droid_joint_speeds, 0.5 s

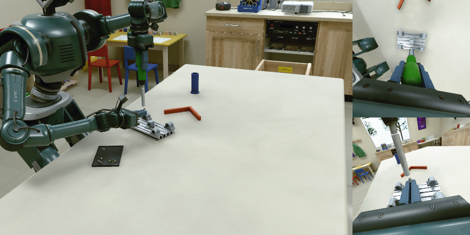R joints 27 42 -62 111 -71 15 -67, 401 19 96, 30 94 -16, 95 -30 -1, 3. L joints 105 20 -83 99 105 -99 -38, 402 27 291, 0 0 -100, 87 -50 0, 36. Torso joints 354. Base. Camera 1052 -1245 682, -34 85 -39, 93 37 -1

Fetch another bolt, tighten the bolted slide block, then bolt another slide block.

[0.14, 0.08, -0.16, 0.10, -0.14, -0.15, 0.24, 1.00, 0.00, 0.00, 0.00, 0.00, 0.00, 0.00, 0.00, 0.76, 0.000, 0.000, 0.000, 0.000]
